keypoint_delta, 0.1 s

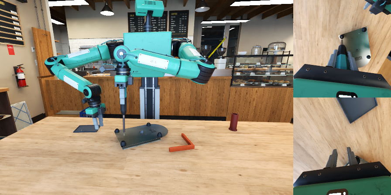R -278 355 754, 8 100 2, 36 -5 93, 29. L -111 174 640, -3 100 -1, 7 1 100, 28. Base. Camera 431, 0 24 97, 100 1 0

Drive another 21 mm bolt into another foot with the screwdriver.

R476501514513499496481502502 L483511495509499474513501529 B500500500
